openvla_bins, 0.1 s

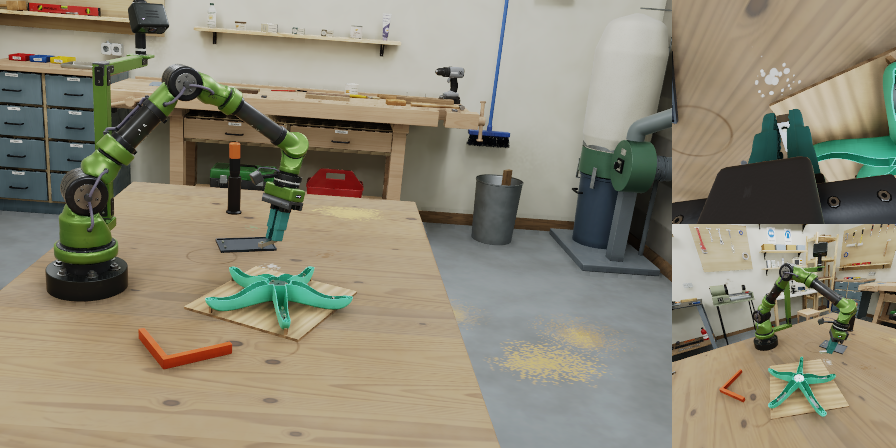R -149 27 1681, -23 97 12, 73 25 -63, 11. Camera 626, 7 -95 -30

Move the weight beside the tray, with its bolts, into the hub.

127 128 122 130 116 123 0
